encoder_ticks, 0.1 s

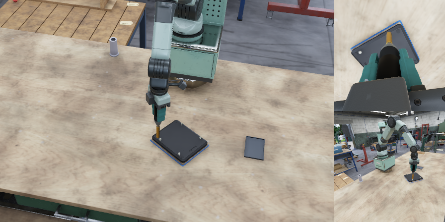R joints 8 39 7 106 -7 36 57, 475 -48 174, 0 0 -100, -80 -61 0, 33. Camera 1547 169 1249, -71 -12 -69, -20 98 3
2134,2493,2128,3254,1963,2453,2697,33

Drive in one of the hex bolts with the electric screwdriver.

2129,2493,2125,3253,1960,2457,2702,0
